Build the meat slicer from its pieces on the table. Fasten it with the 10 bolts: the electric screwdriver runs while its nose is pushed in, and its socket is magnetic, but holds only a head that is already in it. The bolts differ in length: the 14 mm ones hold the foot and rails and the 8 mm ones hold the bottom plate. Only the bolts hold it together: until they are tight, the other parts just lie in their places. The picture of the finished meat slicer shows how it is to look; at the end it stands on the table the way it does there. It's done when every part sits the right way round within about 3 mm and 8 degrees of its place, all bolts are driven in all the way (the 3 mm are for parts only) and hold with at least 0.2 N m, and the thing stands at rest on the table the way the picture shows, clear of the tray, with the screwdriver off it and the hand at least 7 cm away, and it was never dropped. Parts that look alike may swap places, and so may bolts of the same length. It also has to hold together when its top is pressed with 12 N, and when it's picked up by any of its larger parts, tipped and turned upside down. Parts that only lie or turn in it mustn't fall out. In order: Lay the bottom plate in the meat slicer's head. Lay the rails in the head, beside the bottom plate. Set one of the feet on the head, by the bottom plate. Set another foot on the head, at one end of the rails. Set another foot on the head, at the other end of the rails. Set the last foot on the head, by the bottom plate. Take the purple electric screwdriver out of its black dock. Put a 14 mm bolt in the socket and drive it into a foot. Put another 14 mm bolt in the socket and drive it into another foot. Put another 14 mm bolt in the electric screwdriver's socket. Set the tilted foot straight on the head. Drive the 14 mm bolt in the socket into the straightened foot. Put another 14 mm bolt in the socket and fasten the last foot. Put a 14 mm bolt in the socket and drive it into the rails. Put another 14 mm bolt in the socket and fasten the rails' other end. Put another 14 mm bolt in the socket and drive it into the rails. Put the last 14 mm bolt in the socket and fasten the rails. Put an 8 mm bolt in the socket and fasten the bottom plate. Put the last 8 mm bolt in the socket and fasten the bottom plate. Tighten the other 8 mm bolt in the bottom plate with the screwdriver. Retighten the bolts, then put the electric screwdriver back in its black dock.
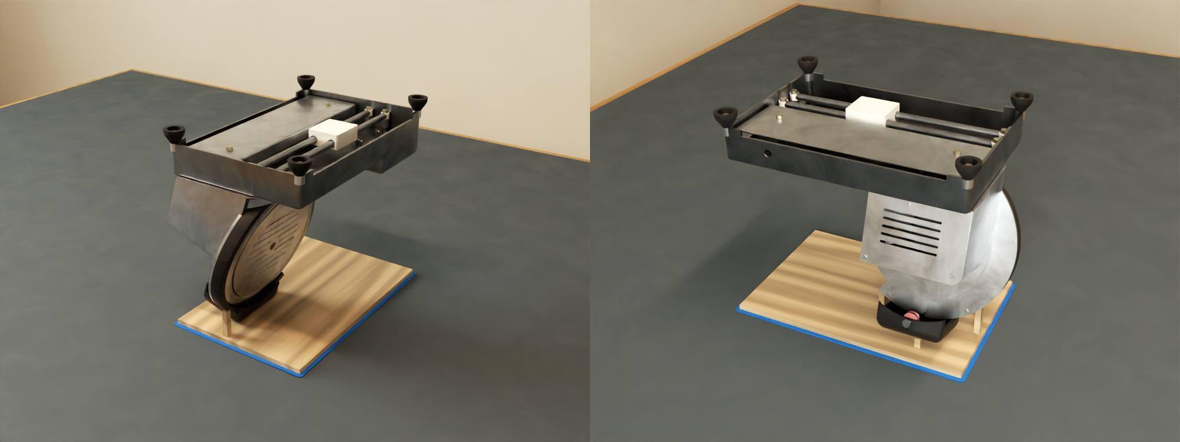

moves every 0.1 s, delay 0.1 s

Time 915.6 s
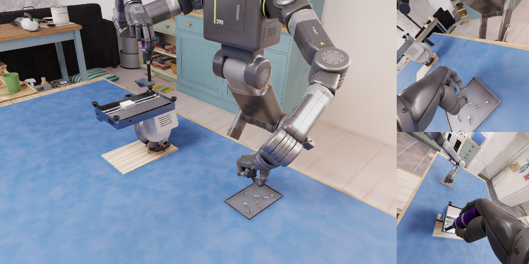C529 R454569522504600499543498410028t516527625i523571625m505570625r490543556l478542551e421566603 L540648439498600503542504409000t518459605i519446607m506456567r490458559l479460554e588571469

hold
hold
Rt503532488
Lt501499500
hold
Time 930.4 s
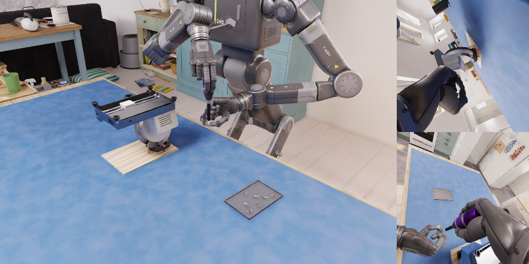C529 R505591490505600498511497401028t516527625i523571625m505570625r490543556l478542551e456584566 L507627489459519411591500458000t518458606i519447608m506456567r490458560l479460554e624600517

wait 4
L499498500
L498497499
L498497498
hold
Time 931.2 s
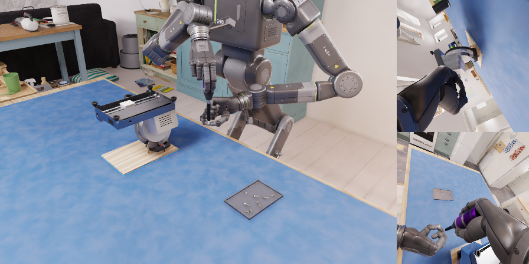C529 R505591490505600498511497401028t516527625i523571625m505570625r490543556l478542551e456584566 L506627489459519411591500458000t518458606i519447608m506456567r490458560l479460554e624599517

L500500501
L500501503
L500501504
hold
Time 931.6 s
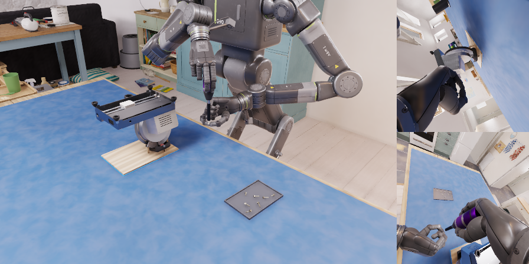C529 R505591490505600498511497401028t516527625i523571625m505570625r490543556l478542551e456584566 L507627489459519411591500458000t518458606i519447608m506456567r490458560l479460554e624599517

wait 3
Ri499483494
hold
hold
Ri498483495
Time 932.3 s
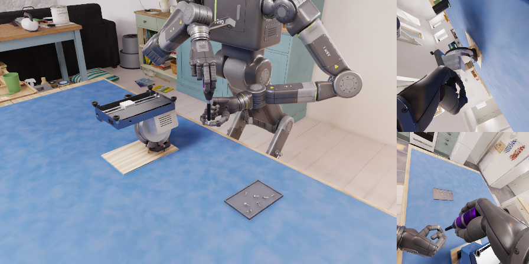C529 R505591490505600498511497401028t516527625i523570625m505570625r490543556l478542551e456584566 L507627490459519411591500458000t518458606i519447608m506456567r490458560l479460554e624600517

hold
hold
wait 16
Rt503531488
hold
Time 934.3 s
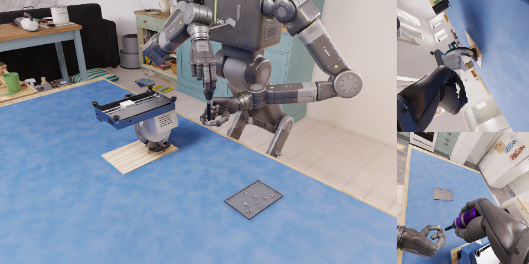C529 R505591490505600498511497401028t516527625i524570625m505570625r490543556l478542551e456584566 L507627490459519411591500458000t518458606i519447608m506456567r490458560l479460554e624600517

hold
Rt502531488
hold
hold
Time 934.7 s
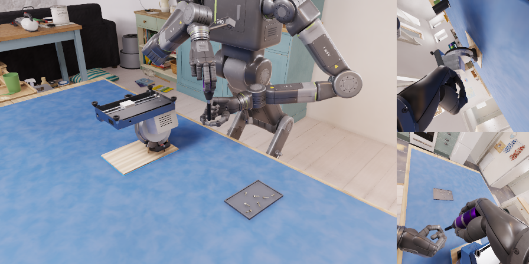C529 R505591490505600498511497401028t516527625i524570625m505570625r490543556l478542551e456584566 L507627490459519411591500458000t518458606i519447608m506456567r490458560l479460554e624600517

hold
hold
hold
hold
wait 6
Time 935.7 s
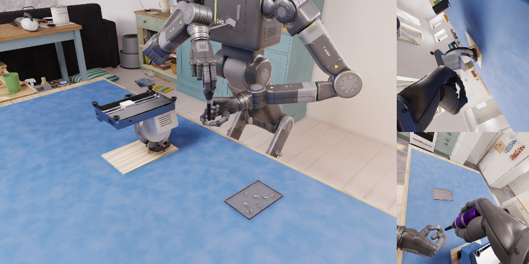C529 R505591490505600498511497401028t516527625i524570625m505570625r490543556l478542551e456584566 L507627490459519411591500458000t518458606i519447608m506456567r490458560l479460554e624600517

hold
hold
hold
hold
Rm500484493
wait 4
R499496501 L501499501t500500499i500501499m500500501l500500501
R498494501499499500500e494494499 L503499502501499501500t500504500i499497500m500500502r500501503l501501502
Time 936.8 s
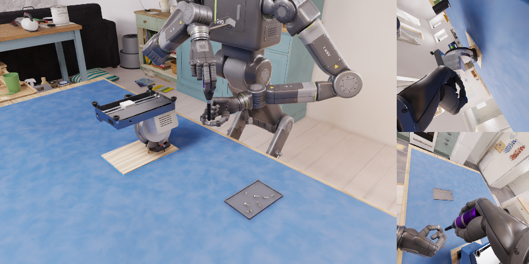C529 R505591490505600498511497401028t517527625i524570625m505570625r490543556l478542551e456584566 L507627490459519411591500458000t518458606i519447608m506456567r490458560l479460554e624600517

R496491503496498499500e486490503 L509500498505496504500t500507500i499493500r500501505l501502503
R492489505494496498500 L514502493509493507500t500508501i499493501m500502505r500501505l500501505
R487488507491494497500 L521505484514489510500t500505501r500501503l499500503
R483489508487491496500 L526508475518485513500m500501503r500500502l500499502
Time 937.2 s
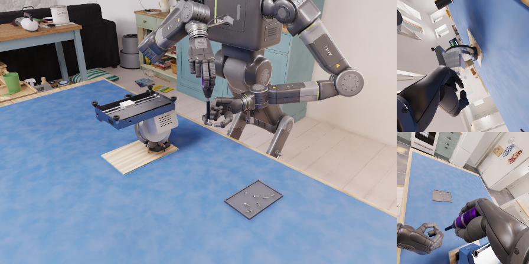C529 R504589490506600494513493401028t517527625i524570625m505570625r490543556l478542551e452582568 L510628488462523410592507462000t517464606i518441608m506457569r490460564l479462557e626599520

R480490509485490496500 L529509467522483516500i500499500m500499502l500500501e512494515
R479491509485490496500 L529510463524482517500
R480490508486491496500 L528509462526481518500
R481490507487491496500 L525509462527481518500m500499501
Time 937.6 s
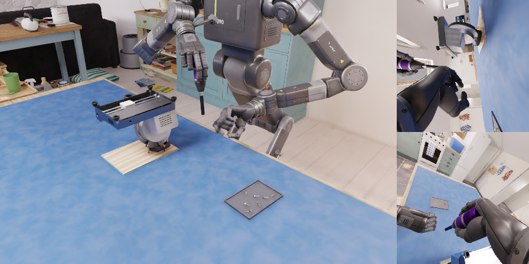C529 R497585493513596476525474407028t517527625i524570625m505570625r490543556l478542551e445587580 L522632477474542413594533488003t517466606i518439608m506457573r490460566l479461559e631596526

R482489506490492496500 L521508463528482517500
R484488504493493496500 L517507464528483516500e501494485
R485487502496495497500e489493509 L513505465529483515500
R486485500498496498500 L509505464530482514500
